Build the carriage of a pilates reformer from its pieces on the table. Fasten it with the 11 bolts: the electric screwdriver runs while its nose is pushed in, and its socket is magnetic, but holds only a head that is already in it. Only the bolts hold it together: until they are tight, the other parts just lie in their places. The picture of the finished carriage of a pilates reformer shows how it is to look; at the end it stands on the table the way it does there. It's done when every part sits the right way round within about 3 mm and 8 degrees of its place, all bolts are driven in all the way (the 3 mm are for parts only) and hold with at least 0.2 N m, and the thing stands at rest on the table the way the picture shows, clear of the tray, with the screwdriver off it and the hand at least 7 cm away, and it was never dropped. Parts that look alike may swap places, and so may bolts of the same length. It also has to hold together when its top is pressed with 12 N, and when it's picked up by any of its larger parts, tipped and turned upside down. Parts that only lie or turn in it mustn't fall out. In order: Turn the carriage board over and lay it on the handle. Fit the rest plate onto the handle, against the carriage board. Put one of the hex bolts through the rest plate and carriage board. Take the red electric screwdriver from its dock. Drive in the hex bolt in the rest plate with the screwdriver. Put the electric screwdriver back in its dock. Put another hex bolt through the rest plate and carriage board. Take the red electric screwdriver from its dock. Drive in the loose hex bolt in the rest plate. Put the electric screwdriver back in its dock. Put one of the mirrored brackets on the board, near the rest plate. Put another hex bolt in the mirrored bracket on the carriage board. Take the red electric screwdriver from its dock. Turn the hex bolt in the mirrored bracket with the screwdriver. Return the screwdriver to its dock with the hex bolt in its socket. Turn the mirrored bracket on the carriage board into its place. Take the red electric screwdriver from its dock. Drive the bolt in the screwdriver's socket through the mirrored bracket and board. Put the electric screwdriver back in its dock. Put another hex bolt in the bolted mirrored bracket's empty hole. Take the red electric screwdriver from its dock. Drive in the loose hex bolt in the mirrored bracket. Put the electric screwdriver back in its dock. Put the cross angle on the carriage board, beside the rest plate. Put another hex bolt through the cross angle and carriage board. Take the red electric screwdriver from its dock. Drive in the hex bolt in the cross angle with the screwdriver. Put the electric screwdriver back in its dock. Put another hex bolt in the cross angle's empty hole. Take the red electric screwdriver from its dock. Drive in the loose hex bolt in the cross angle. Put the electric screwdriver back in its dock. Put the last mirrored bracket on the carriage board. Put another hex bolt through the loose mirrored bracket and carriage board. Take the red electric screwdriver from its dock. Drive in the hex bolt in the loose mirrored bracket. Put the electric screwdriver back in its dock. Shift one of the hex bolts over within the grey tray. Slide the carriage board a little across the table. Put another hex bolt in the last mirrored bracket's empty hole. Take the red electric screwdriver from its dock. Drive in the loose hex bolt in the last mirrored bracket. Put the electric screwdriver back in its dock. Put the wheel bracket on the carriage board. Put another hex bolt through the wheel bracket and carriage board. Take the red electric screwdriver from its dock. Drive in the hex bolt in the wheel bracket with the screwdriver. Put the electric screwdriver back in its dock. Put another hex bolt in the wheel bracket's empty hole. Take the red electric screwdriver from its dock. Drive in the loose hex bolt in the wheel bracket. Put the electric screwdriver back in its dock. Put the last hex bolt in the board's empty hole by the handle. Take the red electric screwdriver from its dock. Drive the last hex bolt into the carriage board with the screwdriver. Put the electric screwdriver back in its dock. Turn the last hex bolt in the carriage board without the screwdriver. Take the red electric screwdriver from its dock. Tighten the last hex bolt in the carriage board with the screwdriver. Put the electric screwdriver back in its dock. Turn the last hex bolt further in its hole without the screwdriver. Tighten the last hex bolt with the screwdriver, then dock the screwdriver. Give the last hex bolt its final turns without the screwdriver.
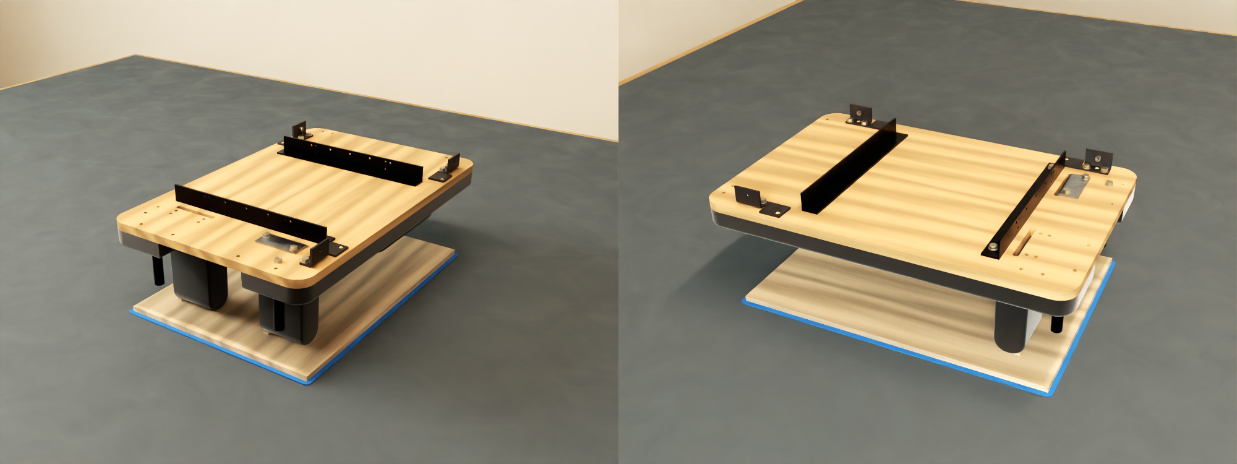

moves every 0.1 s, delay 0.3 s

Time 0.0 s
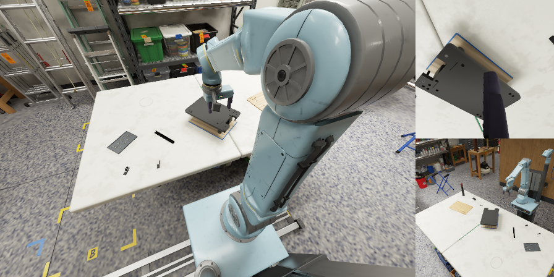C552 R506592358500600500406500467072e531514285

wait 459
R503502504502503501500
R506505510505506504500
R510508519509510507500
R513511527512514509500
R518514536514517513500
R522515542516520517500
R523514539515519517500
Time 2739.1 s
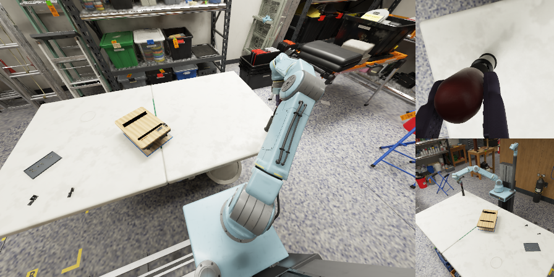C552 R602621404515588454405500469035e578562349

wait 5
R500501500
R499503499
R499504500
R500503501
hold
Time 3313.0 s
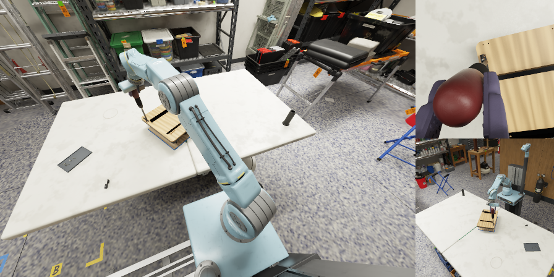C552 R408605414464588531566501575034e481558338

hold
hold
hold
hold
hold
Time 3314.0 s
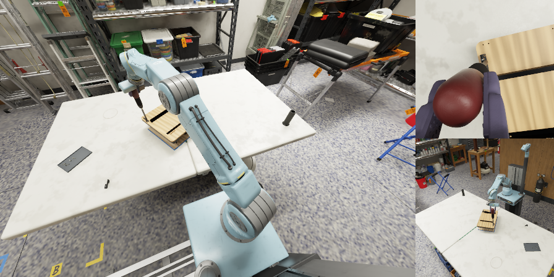C552 R408605414463588531566501575034e481558338

hold
hold
hold
hold
hold
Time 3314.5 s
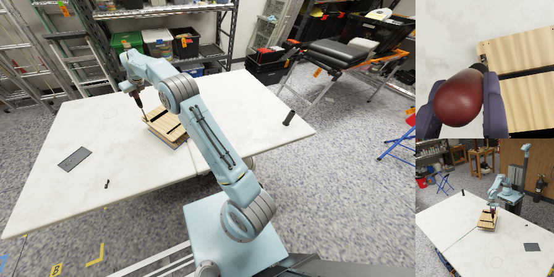C552 R408605414463588531566501575034e481557338

hold
hold
hold
hold
hold
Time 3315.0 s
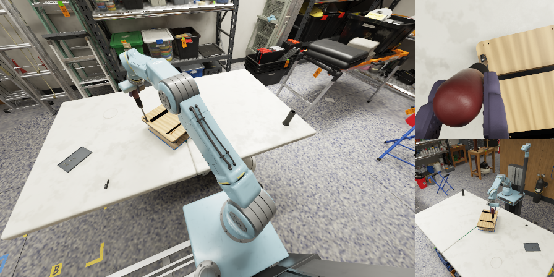C552 R408605414463588531566501575034e481557338

hold
hold
hold
hold
R500504500
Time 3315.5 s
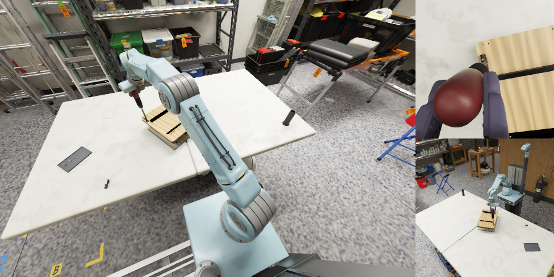C552 R408605414463588531566501575034e481557338

hold
hold
hold
hold
hold
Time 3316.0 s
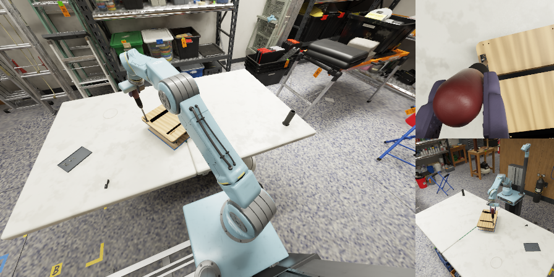C552 R408605414463588531566501575034e481557338

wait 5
R499501500
R499500500
R500499500
R501498500
R500498500500499500500
R500497500500497500500
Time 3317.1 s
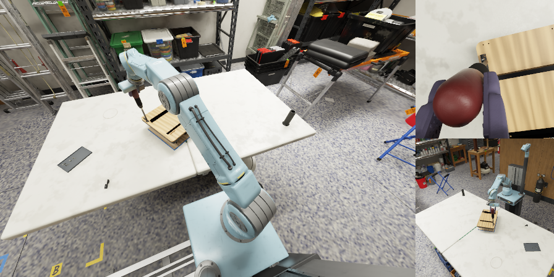C552 R408605414464588531566501575034e481558338

R500497501500496500500
R500496501500497500500
R500496500
R500496499
hold
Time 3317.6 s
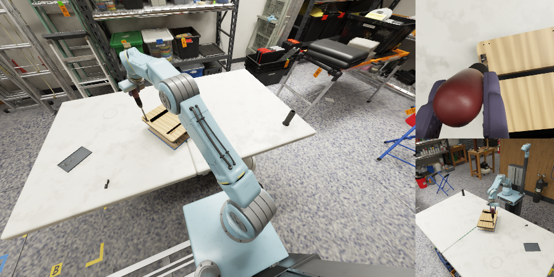C552 R408605414463588530564501577034e481558338

R500497500
hold
hold
hold
hold
